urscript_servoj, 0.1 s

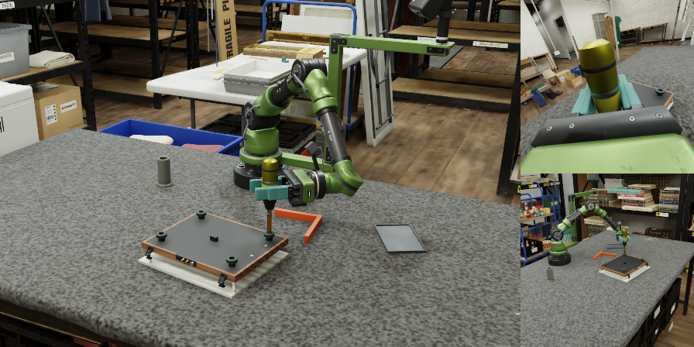R joints -54 51 -5 88 -118 116 -80, 444 211 178, 65 -76 0, -76 -65 -1, 41. Camera 1615 794 731, -84 -41 -36, -44 90 1
servoj([-0.9509, 0.8846, -0.0841, 1.5337, -2.0559, 2.0305, -1.3948])
rq_move(144)

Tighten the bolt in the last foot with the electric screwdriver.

servoj([-0.9512, 0.8887, -0.0833, 1.5359, -2.0534, 2.0303, -1.3982])
rq_move(169)
